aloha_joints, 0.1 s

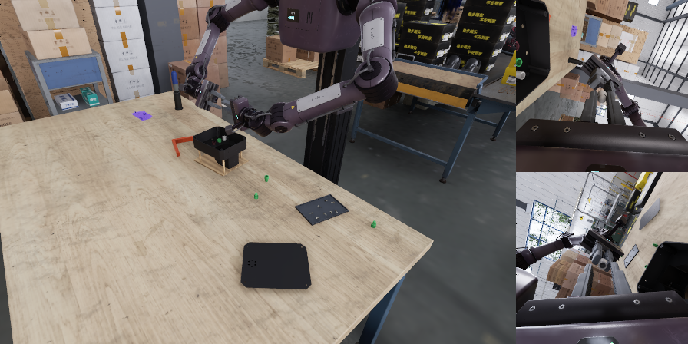R joints 37 63 -81 89 -9 64 97, 400 -136 1001, 0 100 1, 50 1 -87, 28. L joints 43 37 -92 90 2 37 -37, 400 -93 1000, 0 -100 0, 17 0 98, 15. Torso joints 861. Base. Camera 958 787 1394, -52 -65 -55, -78 63 1
[0.759, 0.646, -1.603, 1.564, 0.033, 0.653, -0.642, 0.13, 0.644, 1.094, -1.419, 1.551, -0.149, 1.118, 1.688, 0.26, 0.861, 0.000, 0.000, 0.000]

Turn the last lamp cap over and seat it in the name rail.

[0.759, 0.646, -1.603, 1.564, 0.032, 0.653, -0.642, 0.00, 0.640, 1.080, -1.415, 1.563, -0.150, 1.092, 1.689, 0.26, 0.861, 0.000, 0.000, 0.000]
